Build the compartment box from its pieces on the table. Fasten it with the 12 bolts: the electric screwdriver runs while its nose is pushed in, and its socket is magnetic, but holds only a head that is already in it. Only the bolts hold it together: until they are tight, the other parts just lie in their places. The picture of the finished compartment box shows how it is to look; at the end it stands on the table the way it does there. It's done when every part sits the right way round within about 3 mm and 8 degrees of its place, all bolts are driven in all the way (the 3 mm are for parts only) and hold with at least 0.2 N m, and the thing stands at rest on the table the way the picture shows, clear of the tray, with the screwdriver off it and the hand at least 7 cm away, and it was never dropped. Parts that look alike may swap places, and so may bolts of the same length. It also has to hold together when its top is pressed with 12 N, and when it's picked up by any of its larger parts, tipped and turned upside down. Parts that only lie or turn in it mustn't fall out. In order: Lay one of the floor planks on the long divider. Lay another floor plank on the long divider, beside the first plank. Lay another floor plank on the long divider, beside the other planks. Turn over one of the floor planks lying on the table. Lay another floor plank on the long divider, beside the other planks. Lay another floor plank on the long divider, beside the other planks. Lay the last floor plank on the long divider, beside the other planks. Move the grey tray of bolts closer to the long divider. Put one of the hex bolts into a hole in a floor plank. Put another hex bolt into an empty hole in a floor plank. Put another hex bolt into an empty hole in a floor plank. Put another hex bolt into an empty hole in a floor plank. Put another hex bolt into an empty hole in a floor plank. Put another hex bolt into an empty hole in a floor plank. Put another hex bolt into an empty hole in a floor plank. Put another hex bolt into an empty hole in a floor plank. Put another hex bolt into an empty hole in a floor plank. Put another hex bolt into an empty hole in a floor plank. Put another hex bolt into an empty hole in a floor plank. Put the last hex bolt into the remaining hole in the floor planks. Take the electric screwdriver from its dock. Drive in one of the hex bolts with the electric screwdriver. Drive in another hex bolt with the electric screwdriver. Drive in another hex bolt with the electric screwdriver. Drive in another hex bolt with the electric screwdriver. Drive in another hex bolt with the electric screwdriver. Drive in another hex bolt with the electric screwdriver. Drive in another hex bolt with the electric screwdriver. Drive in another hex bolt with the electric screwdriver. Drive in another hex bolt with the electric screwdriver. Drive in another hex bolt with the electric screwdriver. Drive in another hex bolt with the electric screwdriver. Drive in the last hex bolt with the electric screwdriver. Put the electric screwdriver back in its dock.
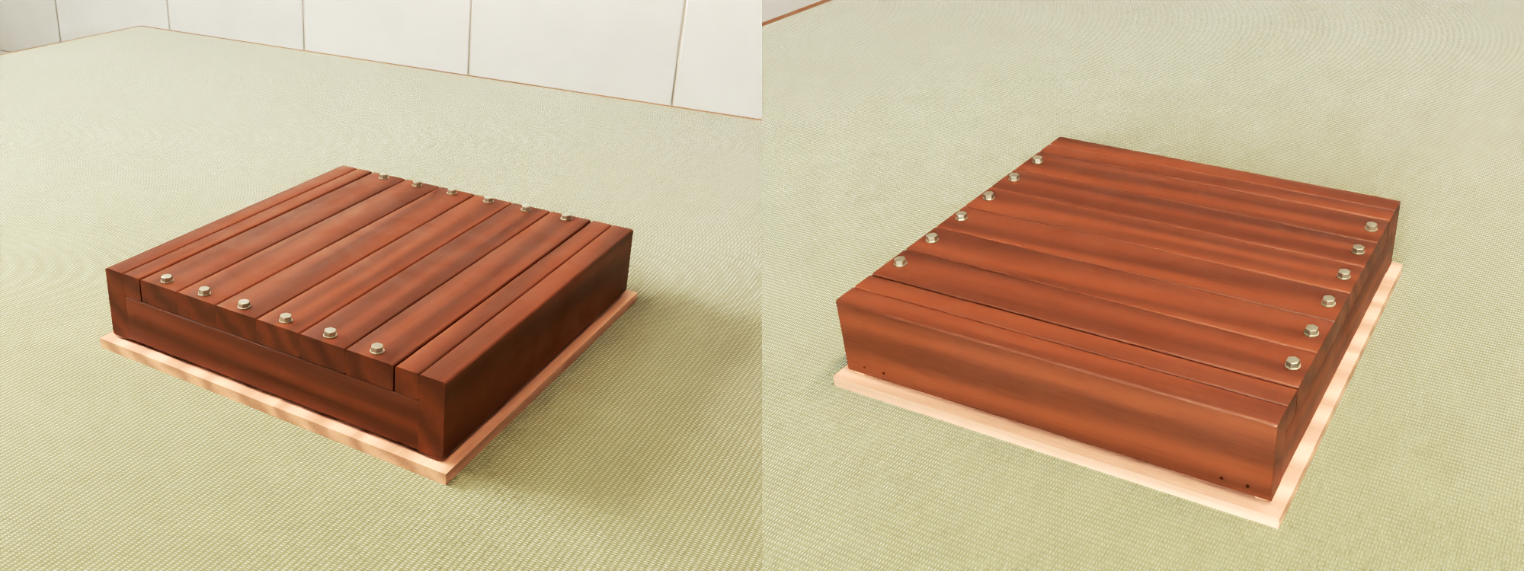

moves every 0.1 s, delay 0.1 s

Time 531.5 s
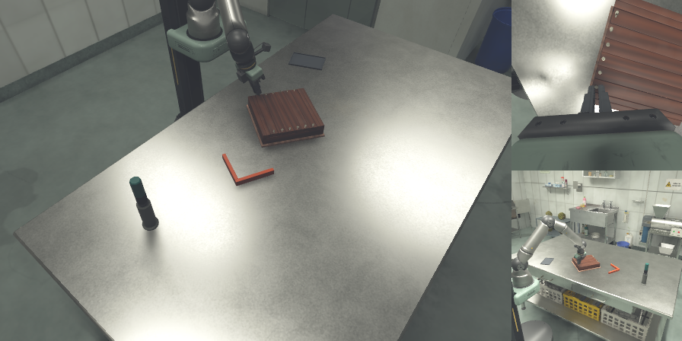C549 R503717538528595512556494417007e462604596

hold
hold
hold
R501500500
R501497500
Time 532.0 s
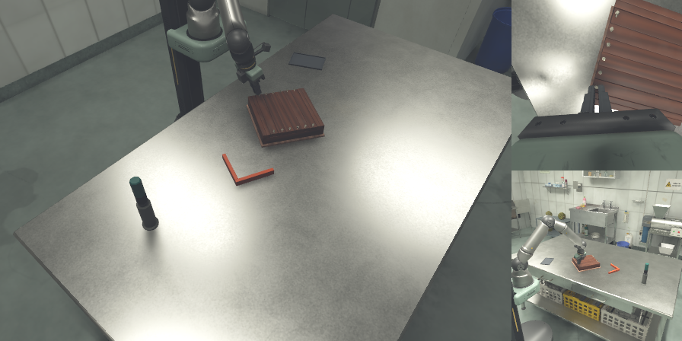C549 R503717538528595512556494417007e462604596

R500497500
hold
R499502499
R499503500
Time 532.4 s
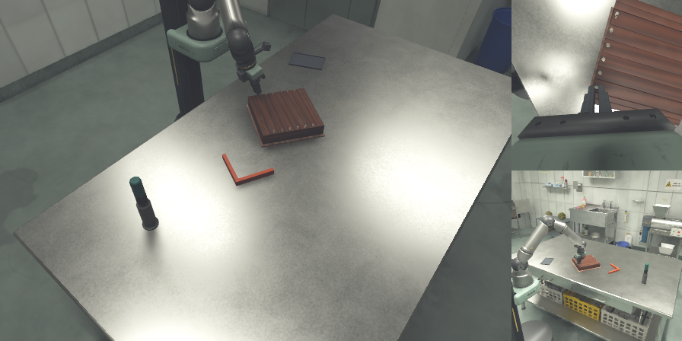C549 R504716538528595512556494417007e462604597

R500503500
R500503500
hold
hold
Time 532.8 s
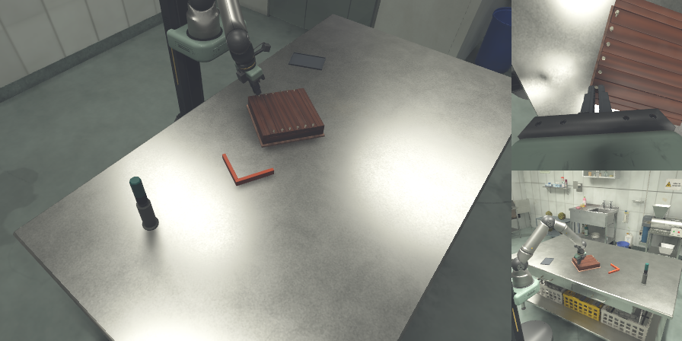C549 R503717538528595512556494417007e462604596

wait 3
R500501500
R500498500
R500497501
R501497501
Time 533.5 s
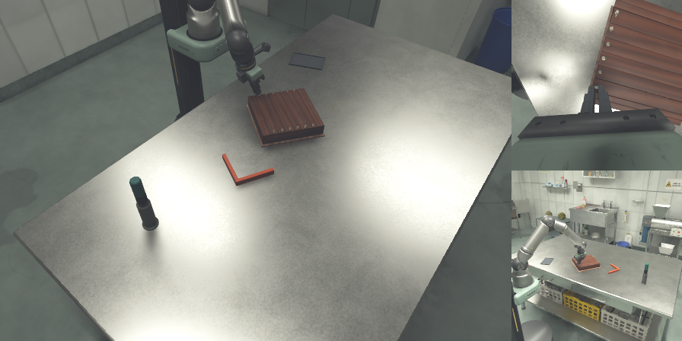C549 R503717538528595512556494417007e462604596

R501500501
R501503500
R500504500
R500503500
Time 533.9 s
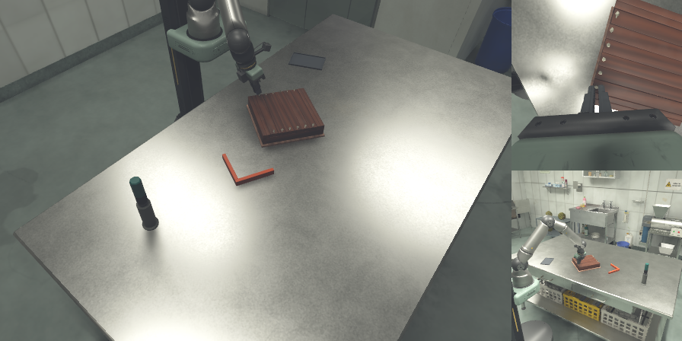C549 R504717538528595512556494417007e462604597

hold
R500502500
hold
hold
